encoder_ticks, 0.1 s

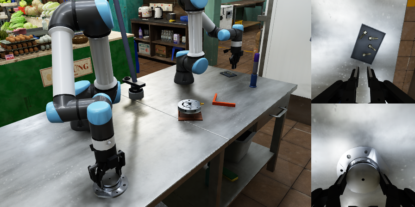R joints -35 19 119 138 90 -33, 543 -597 36, -1 0 -100, 5 100 0, 69. L joints -75 -4 135 132 90 -75, 287 739 86, 0 0 -100, 0 100 0, 19. Camera 1184 -959 673, -65 62 -43, 70 71 -4
1645,2259,3403,3614,3071,1677,69,1197,2008,3586,3545,3072,1200,19

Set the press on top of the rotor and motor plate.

1651,2231,3401,3583,3071,1694,59,1197,2008,3586,3545,3072,1200,19
